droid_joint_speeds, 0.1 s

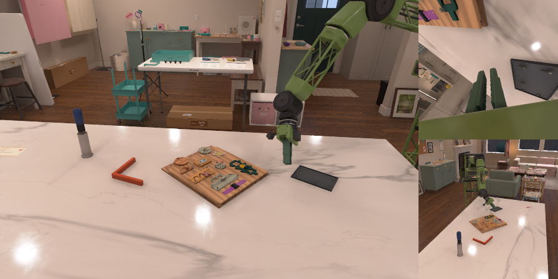R joints 1 73 73 78 39 -10, 1111 134 60, 33 61 -72, -72 -33 -61, 10. Torso joints 816. Base. Camera 1682 812 593, -32 -83 -45, -93 36 0

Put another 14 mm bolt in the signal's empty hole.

[0.00, -0.06, 0.48, 1.12, 0.15, 0.08, 0.90, 0.000, 0.000, 0.000, 0.00]
